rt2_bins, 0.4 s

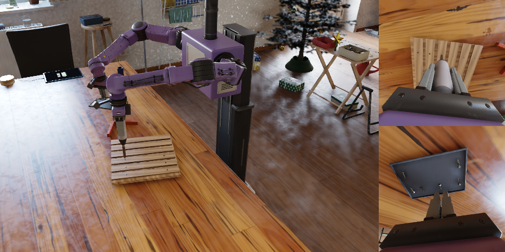R 505 -415 33, -14 -16 -98, 75 -66 0, 9. L 581 221 179, 1 -1 -100, -32 -95 0, 37. Base. Camera 883 1519 987, -37 -77 -52, -90 43 0

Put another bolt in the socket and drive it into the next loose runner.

0 128 128 128 128 128 128 230 128 128 131 128 127 128 181 128 128 128
